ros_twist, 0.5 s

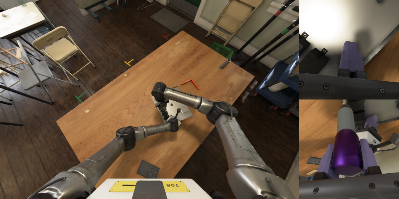R 431 -86 209, -23 -19 -96, 37 -92 9, 36. L 372 -211 27, 41 -28 -87, -58 -82 0, 0. Base. Head 0 69. Camera 216 0 883, 36 0 -93, 0 -100 0

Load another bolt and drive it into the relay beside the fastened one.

right_twist: {linear: {x: -0.014, y: 0.013, z: 0.004}, angular: {x: -0.06, y: -0.03, z: 0.00}}
right_gripper: {position: 0.027}
left_twist: {linear: {x: 0.000, y: 0.001, z: 0.000}, angular: {x: 0.00, y: 0.00, z: 0.00}}
left_gripper: {position: 0.000}
cmd_vel: {linear: {x: 0.000, y: 0.000}, angular: {z: 0.000}}
head: {pan: 0.00, tilt: 0.00}
